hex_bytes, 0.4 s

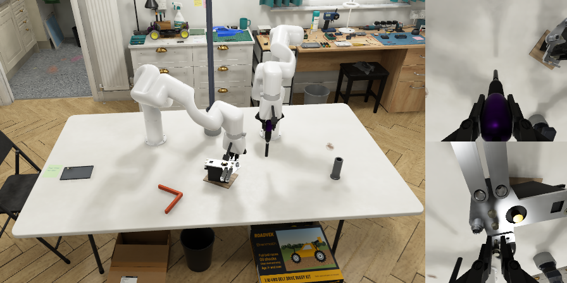R 86 1032 1353, 3 97 23, -90 -8 43, 13. L 251 925 1440, 0 100 0, -100 0 -6, 35. Camera 1938, -1 58 82, 100 2 0

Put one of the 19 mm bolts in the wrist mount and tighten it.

7FC803813800800800FEC800801800800800800FFF
